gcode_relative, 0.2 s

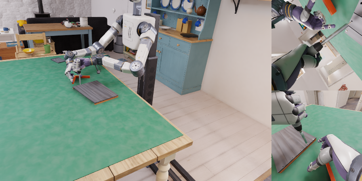R 611 21 45, -42 54 -73, 82 57 -5, 71, tips 15 -12 123, 15 104 124, 7 44 74, -10 40 66, -21 39 59. L 658 131 175, 86 50 -10, -49 87 10, 0, tips 35 -64 103, 20 -38 68, 5 -37 67, -9 -33 62, -23 -32 59. Base. Camera 993 1507 733, -48 -74 -46, -85 52 6

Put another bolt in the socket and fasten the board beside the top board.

T2 G91 G1 X0.2 Y-0.8 Z-2.0
